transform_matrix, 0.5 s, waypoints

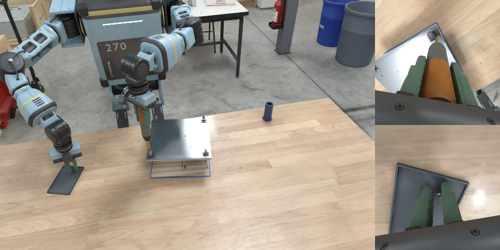R 489 -297 15, 0 0 -100, -20 98 0, 13. L 580 32 286, 1 0 -100, -80 -60 -1, 34. Base. Camera 1445 56 927, -77 12 -62, 18 98 -4
right matrix: -0.981 -0.196 0.002 0.489 -0.196 0.981 0.000 -0.297 -0.002 0.000 -1.000 0.015; gripper: 0.013
left matrix: 0.600 -0.800 0.010 0.580 -0.800 -0.600 -0.002 0.032 0.008 -0.007 -1.000 0.286; gripper: 0.034
base: 0.000 0.000 0.000

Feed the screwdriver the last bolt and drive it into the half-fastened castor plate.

right matrix: -0.981 -0.196 0.001 0.503 -0.196 0.981 0.000 -0.294 -0.001 0.000 -1.000 0.015
left matrix: 0.600 -0.800 0.009 0.580 -0.800 -0.600 -0.001 0.031 0.007 -0.007 -1.000 0.281; gripper: 0.001
